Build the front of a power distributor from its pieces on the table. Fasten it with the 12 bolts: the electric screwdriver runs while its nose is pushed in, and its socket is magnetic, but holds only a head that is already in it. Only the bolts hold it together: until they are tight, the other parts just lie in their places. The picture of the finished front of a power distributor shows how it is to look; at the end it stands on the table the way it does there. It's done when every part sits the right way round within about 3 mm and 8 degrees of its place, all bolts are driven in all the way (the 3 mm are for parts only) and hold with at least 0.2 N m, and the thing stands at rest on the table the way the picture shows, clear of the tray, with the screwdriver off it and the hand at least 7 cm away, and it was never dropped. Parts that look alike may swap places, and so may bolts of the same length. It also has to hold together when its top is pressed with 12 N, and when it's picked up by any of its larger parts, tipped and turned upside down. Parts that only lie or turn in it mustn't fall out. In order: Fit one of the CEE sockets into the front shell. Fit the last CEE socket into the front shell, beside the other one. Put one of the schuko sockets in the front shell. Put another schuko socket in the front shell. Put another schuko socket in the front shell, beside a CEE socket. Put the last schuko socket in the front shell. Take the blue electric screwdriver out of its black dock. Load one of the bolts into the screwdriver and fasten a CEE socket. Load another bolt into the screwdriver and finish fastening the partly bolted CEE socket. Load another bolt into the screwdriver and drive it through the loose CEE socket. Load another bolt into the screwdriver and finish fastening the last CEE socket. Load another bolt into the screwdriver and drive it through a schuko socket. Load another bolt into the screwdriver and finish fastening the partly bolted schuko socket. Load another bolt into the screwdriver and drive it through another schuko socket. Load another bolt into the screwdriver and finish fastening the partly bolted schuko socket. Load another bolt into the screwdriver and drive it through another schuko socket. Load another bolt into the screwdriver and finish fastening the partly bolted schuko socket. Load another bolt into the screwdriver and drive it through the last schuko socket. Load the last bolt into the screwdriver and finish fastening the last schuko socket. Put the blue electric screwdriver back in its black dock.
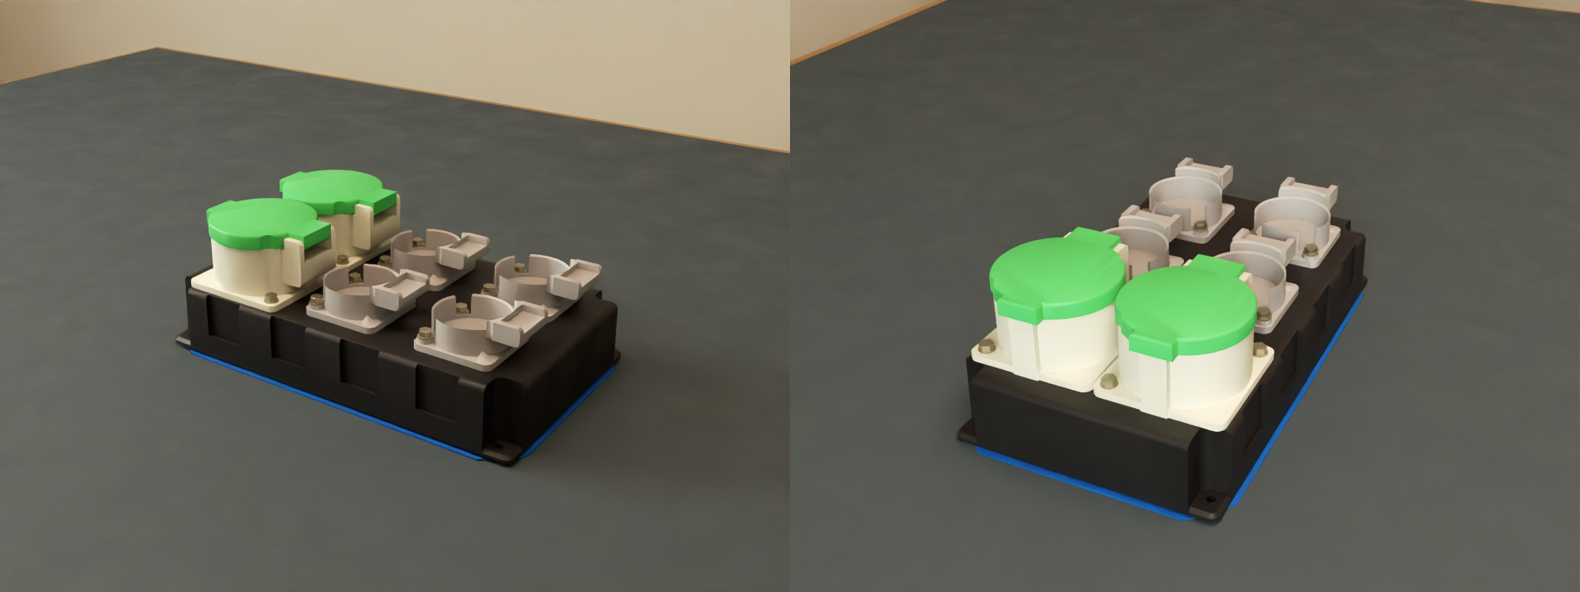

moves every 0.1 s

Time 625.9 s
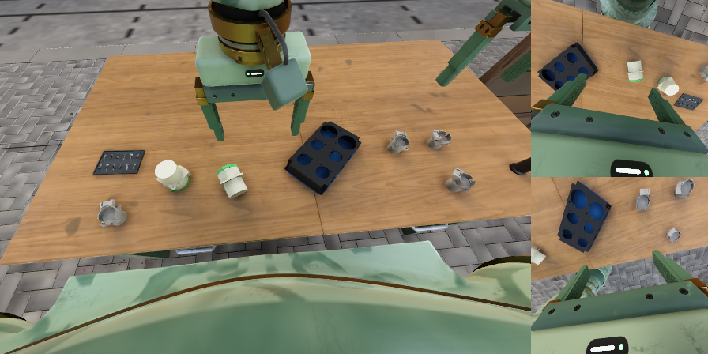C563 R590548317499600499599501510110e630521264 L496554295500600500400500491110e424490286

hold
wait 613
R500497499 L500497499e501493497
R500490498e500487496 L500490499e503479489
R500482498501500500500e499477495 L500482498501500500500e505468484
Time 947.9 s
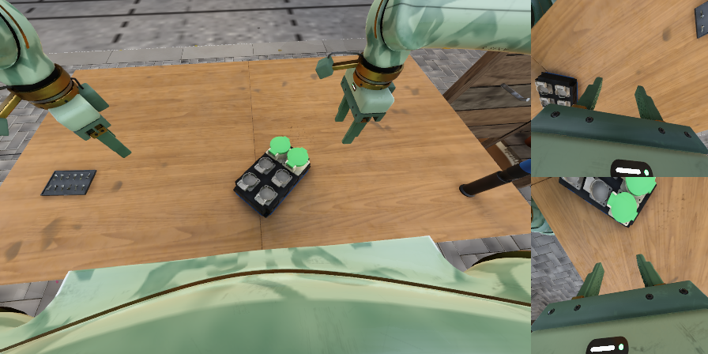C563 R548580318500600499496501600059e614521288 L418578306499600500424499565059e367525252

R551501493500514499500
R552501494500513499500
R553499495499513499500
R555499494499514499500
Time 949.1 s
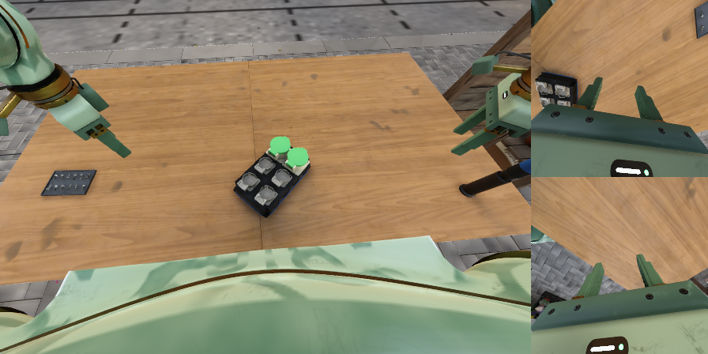C563 R614581310499600499551501586059e637532242 L418578306499600500424499565059e367525252

R552500495500514499500e501507485
R553498494500514499500
R554496493500515499500
R554498493500518499500
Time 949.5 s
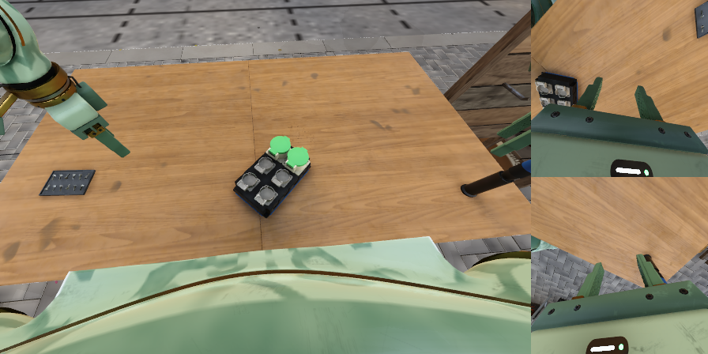C563 R636580307499600499568502573059e638533235 L418577305499600500424499565059e367524251

R554501493500521499500
R553504494500525499500
R553504495500528499500
R551503496500530499500
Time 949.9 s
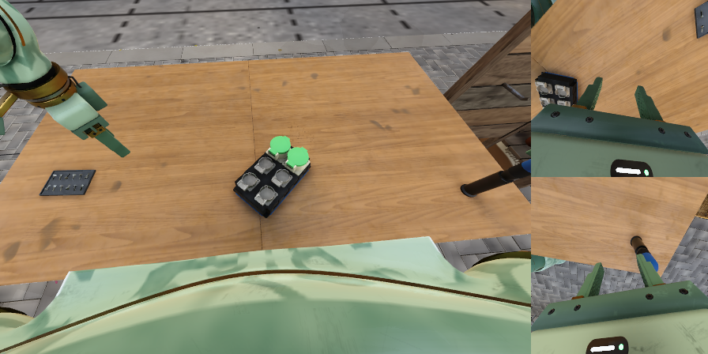C563 R659581305498600499589502546059e638533236 L418577305499600500424499565059e367524252

R545501497500530499500
R534500498500525499500
R522500498500517499500
R510500499500508499500
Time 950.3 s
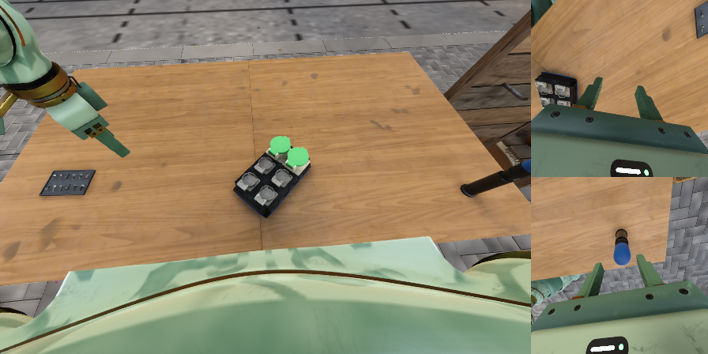C563 R673581304498600499599502512059e637532241 L418577305499600500424499565059e367524252

R503500499500503499500
hold
R500499500
hold
hold
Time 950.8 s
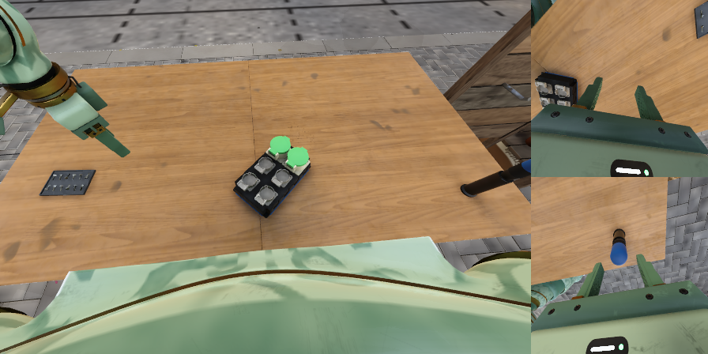C563 R674581304499600499600501510059e637532241 L418577305499600500424499565059e367524252

hold
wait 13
R500503499
R499508499
R500516499
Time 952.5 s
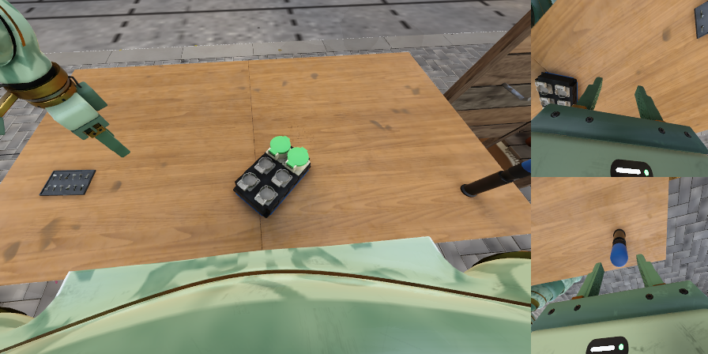C563 R674584303499600499600501510059e637532241 L418577305499600500424499565059e367524252

R501522499501500500500
R501526500
R500529500
R500530500
